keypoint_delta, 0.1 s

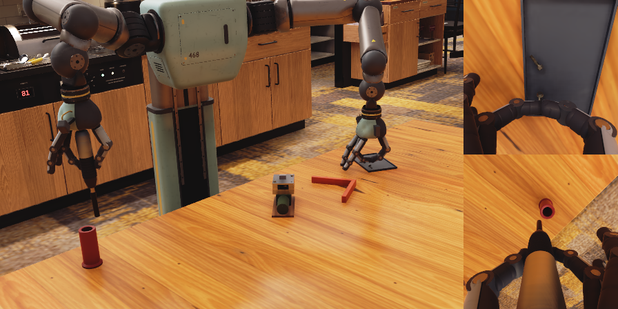R -346 416 1240, 1 100 7, -100 0 8, 20, tips 0 -20 144, 23 77 145, 0 17 145, -23 77 145. L 397 640 1747, 0 100 0, 99 0 15, 0, tips 0 8 129, 23 -82 143, 0 -5 129, -23 -90 139. Base. Camera 660, -2 32 95, 100 6 0

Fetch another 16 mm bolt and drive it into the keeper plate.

R485504490480501496510500495t500525489i500500500m500461476r500500500 L500500500501501501501500501t500498498i500499500m500503499r500499500 B500500500
